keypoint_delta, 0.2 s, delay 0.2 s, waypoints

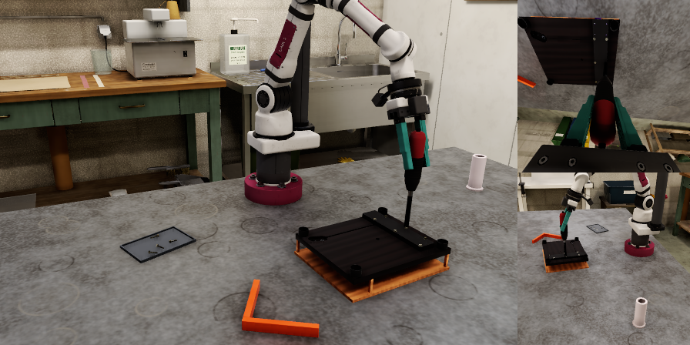R 332 320 944, 15 93 -35, 91 0 40, 34. Camera 537, 0 34 94, 100 0 0

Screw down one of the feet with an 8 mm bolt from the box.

R499503500532500515470499487
